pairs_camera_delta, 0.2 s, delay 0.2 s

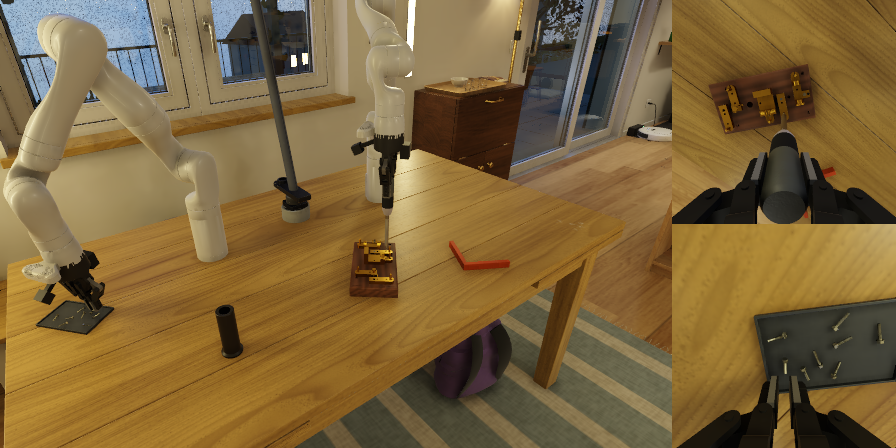R -597 189 1024, 7 80 60, -94 -16 31, 10. L 137 -100 1102, 4 88 47, 28 -46 84, 31. Camera 687, -3 -88 -48

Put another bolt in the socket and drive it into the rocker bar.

R: position x=+0 y=+2 z=+1 rotation rx=-0.2 ry=-0.2 rz=+0.0 | L: position x=+0 y=+1 z=+0 grip=-31
